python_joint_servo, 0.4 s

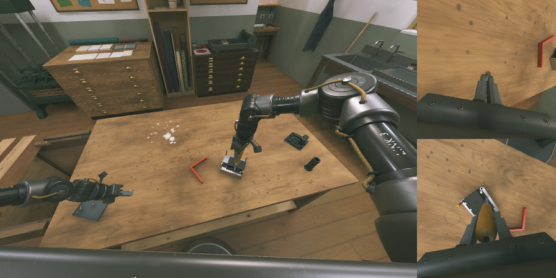R joints 94 14 -119 87 -63 6 116, 547 -138 218, 0 0 -100, -74 67 0, 34. L joints 54 74 -108 100 -15 3 -64, 378 421 77, 26 -44 -86, 9 -88 48, 4. Torso joints 867. Base. Camera 127 3 801, 66 2 -75, 3 -100 0
right.servo_j([1.647, 0.243, -2.070, 1.525, -1.092, 0.099, 2.025])
right.gripper.move(0.034)
left.servo_j([0.941, 1.285, -1.880, 1.748, -0.270, 0.053, -1.124])
left.gripper.move(0.004)
torso.move(0.867)
base.move(0.000, 0.000, 0.000)

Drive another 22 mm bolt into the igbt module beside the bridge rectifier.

right.servo_j([1.635, 0.244, -2.073, 1.519, -1.079, 0.085, 2.020])
right.gripper.move(0.000)
left.servo_j([0.867, 1.164, -1.887, 1.798, -0.030, 0.050, -1.400])
left.gripper.move(0.000)
torso.move(0.868)
